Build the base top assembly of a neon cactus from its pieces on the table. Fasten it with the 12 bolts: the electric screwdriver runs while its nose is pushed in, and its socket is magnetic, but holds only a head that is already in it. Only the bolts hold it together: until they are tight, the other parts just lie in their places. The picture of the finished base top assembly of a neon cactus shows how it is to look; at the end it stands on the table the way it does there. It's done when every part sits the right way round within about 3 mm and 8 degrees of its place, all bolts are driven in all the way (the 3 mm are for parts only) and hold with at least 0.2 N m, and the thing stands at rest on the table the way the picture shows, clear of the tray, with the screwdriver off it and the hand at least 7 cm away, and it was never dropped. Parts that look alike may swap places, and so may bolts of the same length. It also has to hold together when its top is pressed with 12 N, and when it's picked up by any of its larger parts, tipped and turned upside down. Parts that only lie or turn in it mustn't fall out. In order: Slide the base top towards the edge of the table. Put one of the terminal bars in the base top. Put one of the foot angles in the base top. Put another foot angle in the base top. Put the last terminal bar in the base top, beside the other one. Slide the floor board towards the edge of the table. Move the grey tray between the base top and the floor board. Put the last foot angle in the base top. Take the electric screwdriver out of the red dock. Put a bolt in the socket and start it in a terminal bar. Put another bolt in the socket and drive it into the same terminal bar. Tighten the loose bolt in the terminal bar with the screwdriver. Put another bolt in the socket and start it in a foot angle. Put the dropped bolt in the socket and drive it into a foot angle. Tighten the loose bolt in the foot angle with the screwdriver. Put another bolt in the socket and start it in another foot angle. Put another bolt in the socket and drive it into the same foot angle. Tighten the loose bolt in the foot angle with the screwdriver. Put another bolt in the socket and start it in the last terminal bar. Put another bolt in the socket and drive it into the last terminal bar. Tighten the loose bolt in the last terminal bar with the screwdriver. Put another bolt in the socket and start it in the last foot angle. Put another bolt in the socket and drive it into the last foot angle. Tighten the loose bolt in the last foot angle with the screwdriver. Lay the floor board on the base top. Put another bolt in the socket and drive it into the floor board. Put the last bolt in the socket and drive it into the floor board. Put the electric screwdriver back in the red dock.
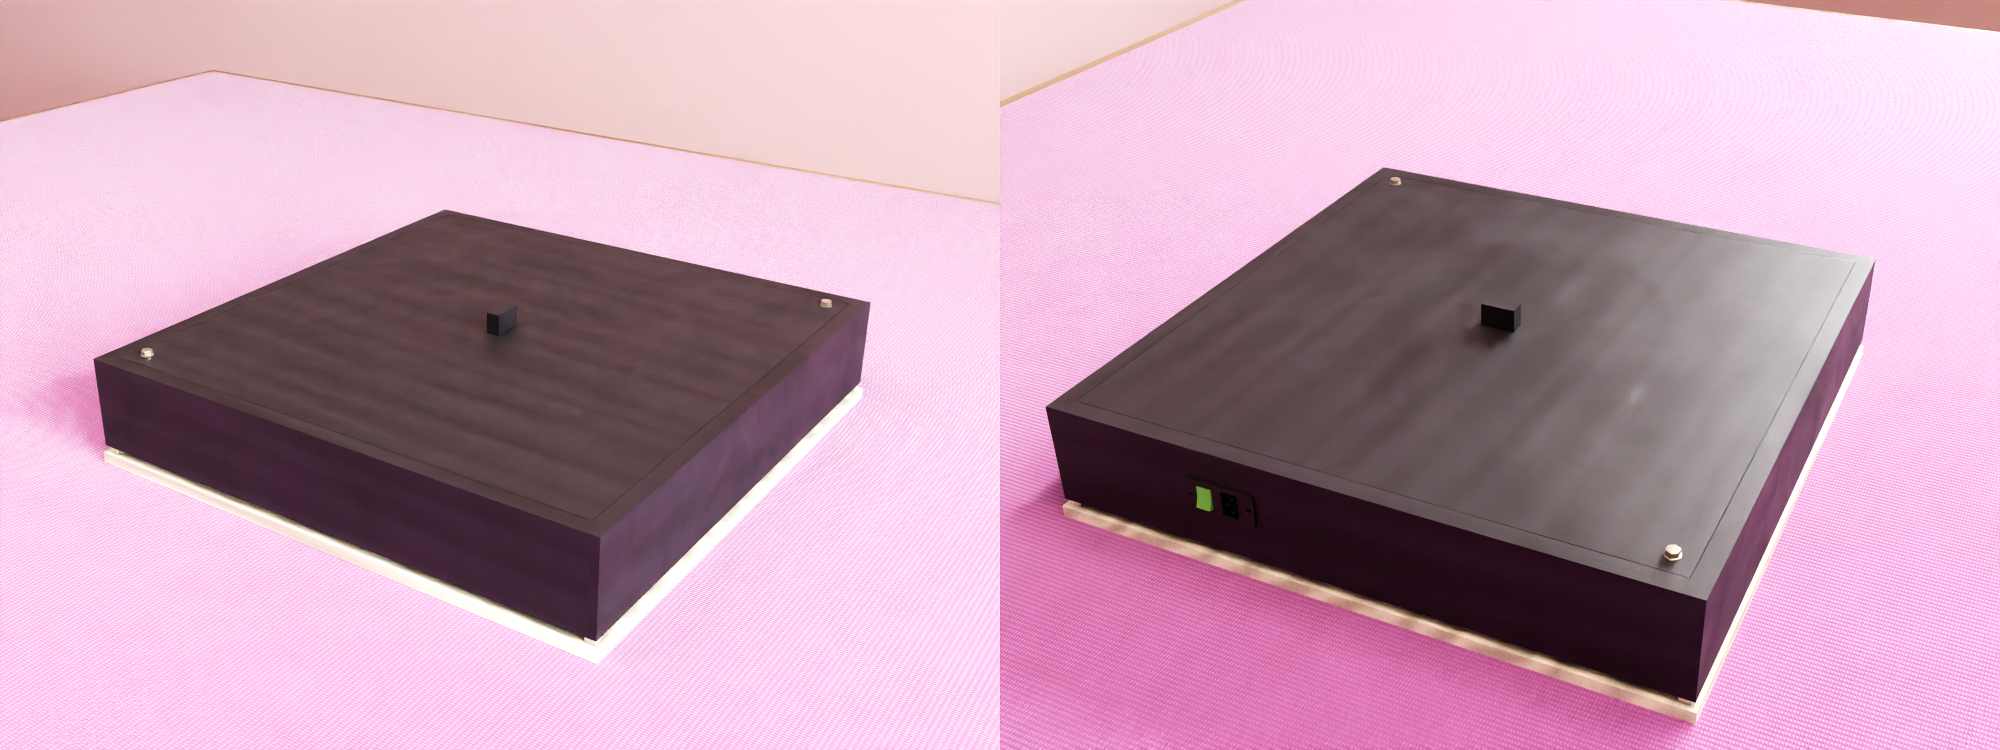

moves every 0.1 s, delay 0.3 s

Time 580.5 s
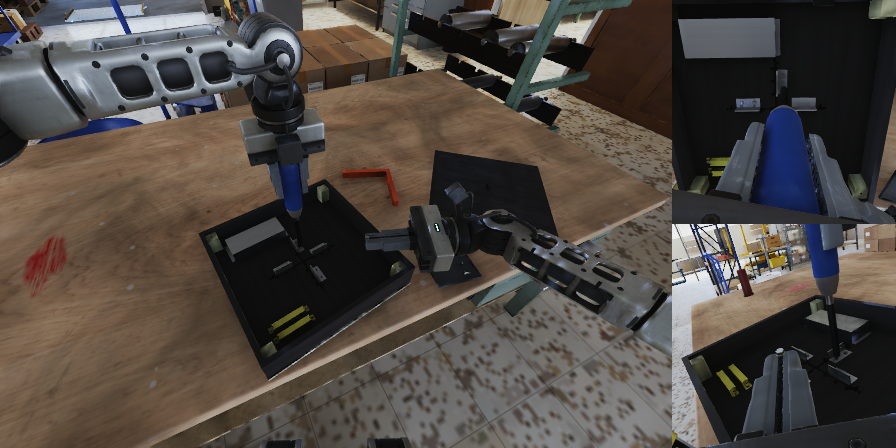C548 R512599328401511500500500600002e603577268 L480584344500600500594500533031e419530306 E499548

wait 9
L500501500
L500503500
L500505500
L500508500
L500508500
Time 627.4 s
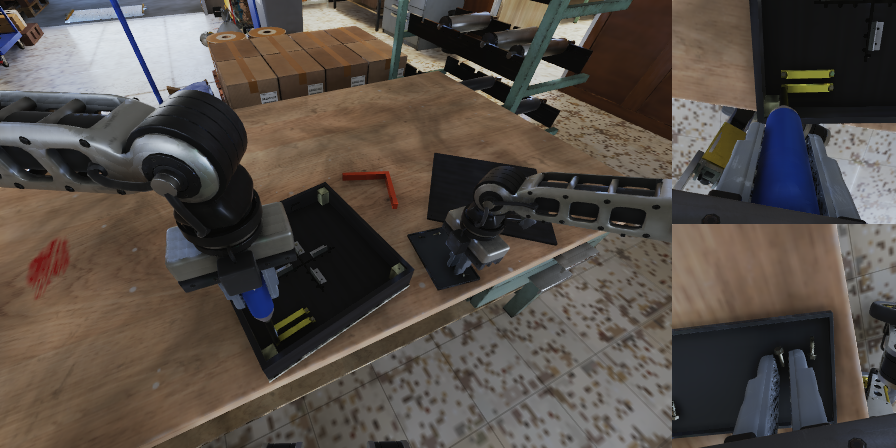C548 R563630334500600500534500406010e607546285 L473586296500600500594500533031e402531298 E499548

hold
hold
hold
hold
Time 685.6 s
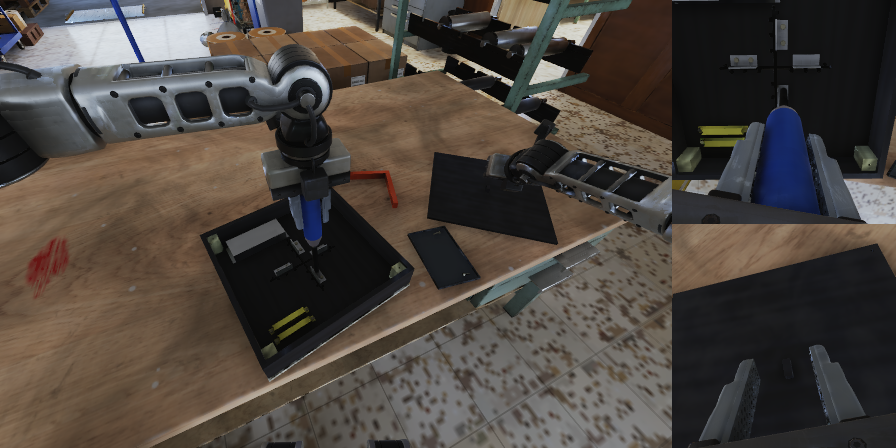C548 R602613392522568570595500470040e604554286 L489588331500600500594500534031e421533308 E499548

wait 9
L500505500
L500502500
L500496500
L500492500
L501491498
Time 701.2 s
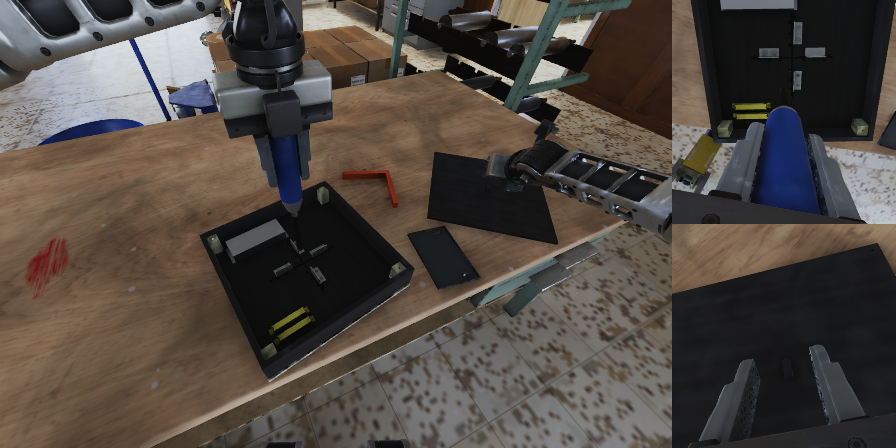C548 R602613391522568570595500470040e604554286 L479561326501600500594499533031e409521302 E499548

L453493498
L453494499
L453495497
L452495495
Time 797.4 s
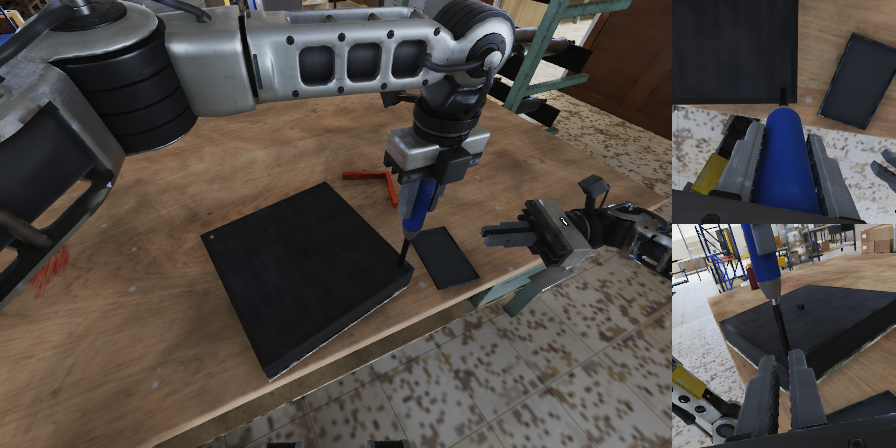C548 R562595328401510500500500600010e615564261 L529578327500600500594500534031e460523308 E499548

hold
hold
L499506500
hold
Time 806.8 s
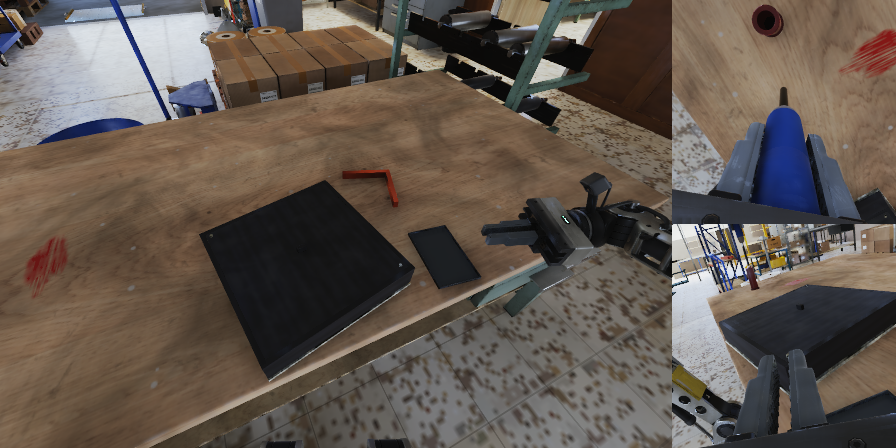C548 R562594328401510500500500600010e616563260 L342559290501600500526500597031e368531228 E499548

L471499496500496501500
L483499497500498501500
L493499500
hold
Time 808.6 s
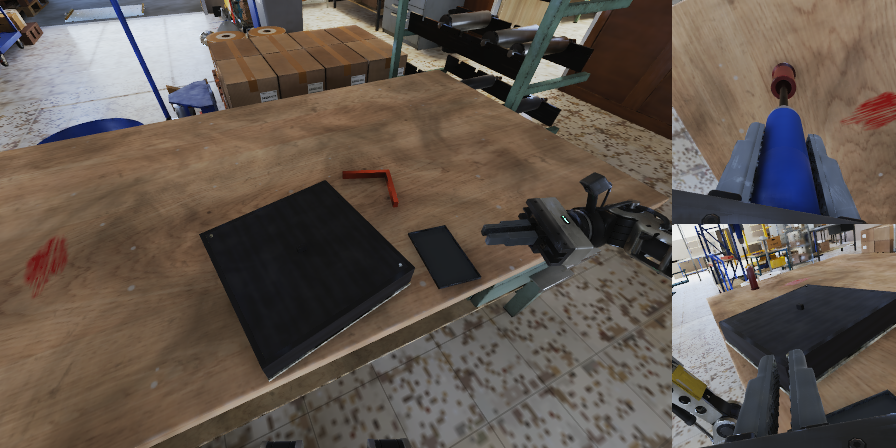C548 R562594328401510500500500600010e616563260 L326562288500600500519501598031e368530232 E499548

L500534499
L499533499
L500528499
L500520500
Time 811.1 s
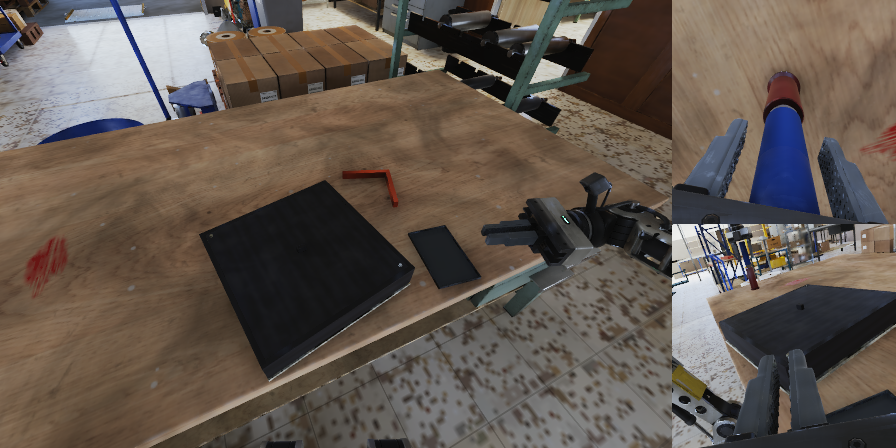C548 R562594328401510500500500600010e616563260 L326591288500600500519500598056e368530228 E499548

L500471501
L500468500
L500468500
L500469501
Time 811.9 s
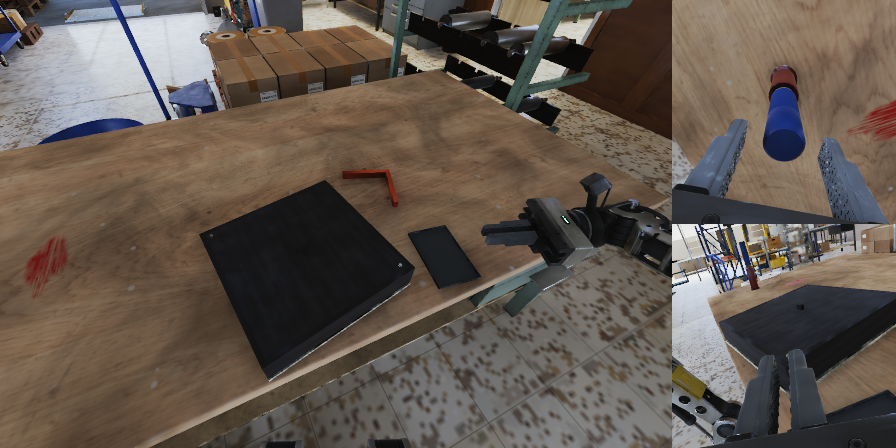C548 R562594328401510500500500600010e616563260 L326570288500600500519500598056e368530231 E499548

hold
hold
hold
hold
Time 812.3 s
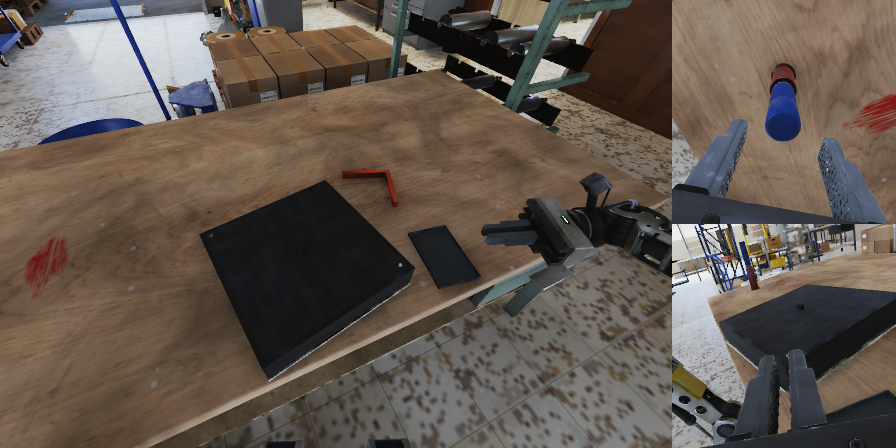C548 R562594328401510500500500600010e616563260 L326565288500600500518500598056e368529231 E499548

hold
hold
hold
hold
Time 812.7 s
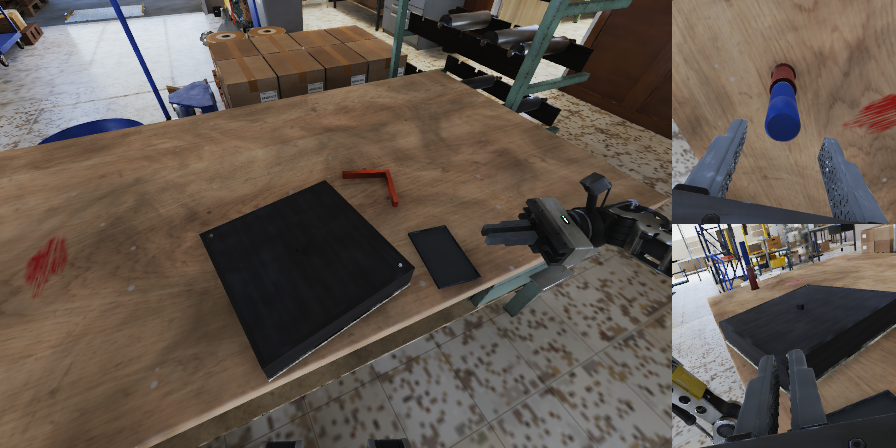C548 R562594328401510500500500600010e616563260 L326566288500600500519500598056e368529231 E499548

hold
hold
hold
hold
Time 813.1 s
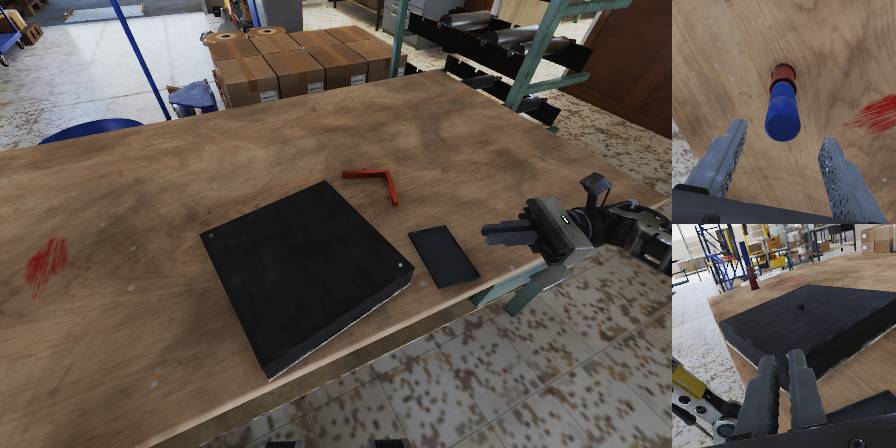C548 R562594328401510500500500600010e616563260 L326566288500600500519500598056e368529231 E499548

done
